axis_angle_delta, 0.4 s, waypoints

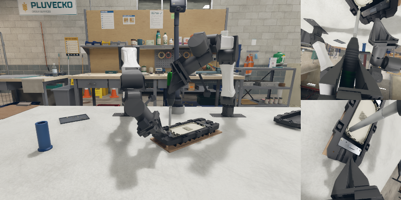R 433 -112 54, -6 58 -81, 20 80 56, 1. L 364 -76 200, -13 -82 -56, 99 -17 2, 35. Camera 1019 -143 312, -97 -3 -22, -3 100 0

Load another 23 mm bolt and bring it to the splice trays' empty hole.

right gripper: 0.2
left position: 0.1 -0.1 -0.5; rotation: 0.53 0.84 -0.09 0.6; gripper: 2.5
